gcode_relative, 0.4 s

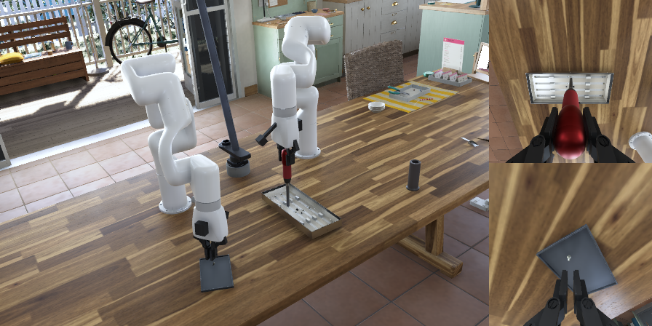R 467 -397 63, 8 -12 -99, 85 53 1, 8. L 407 -47 245, 1 -1 -100, -100 7 -1, 35. Camera 1476 -857 920, -76 46 -46, 55 83 -8

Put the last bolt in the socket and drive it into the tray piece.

T1 G91 G1 X0.9 Y-1.5 Z-5.3 A-0.3 B0.0 C0.2 S9.5
T2 G91 G1 X-0.4 Y1.3 Z-20.4 A0.3 B0.1 C0.2 S0.0
